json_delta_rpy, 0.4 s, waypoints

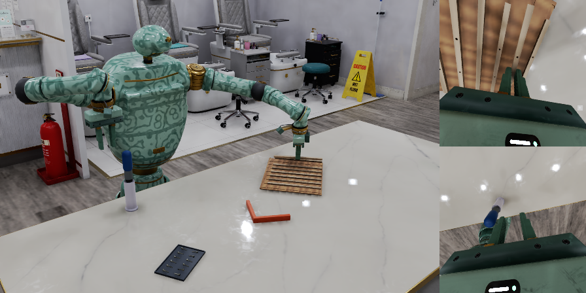R 465 -360 283, 0 0 -100, 0 -100 0, 30. L 557 474 52, -8 12 -99, -66 74 14, 8. Base. Camera 1757 -871 816, -74 56 -38, 61 80 0

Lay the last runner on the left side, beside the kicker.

{"right": {"position": {"x": 0.2, "y": -0.3, "z": -0.1}}, "left": {"position": {"x": -0.1, "y": 4.7, "z": -18.4}, "rotation": {"roll": -0.6, "pitch": 0.6, "yaw": -2.3}, "grip": 0.00}, "base": {"forward": -0.1, "left": 0.0, "turn_left": 0.0}}
